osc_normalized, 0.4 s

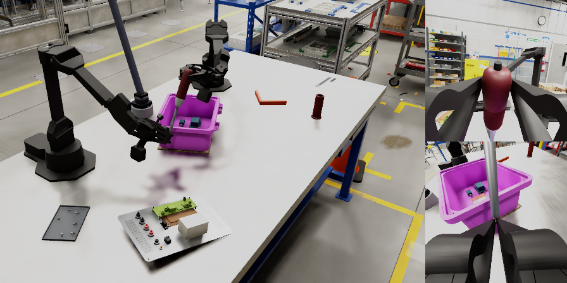R 346 -236 124, -2 84 -54, 100 -2 -7, 2. L 360 -141 316, -9 -98 18, -100 9 3, 35. Camera 1162 -1195 852, -47 72 -52, 83 56 3

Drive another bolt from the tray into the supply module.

[0.007, 0.002, 0.030, -0.004, 0.003, 0.002, 1.00, 0.005, 0.008, 0.022, -0.010, -0.001, 0.003, 0.25]
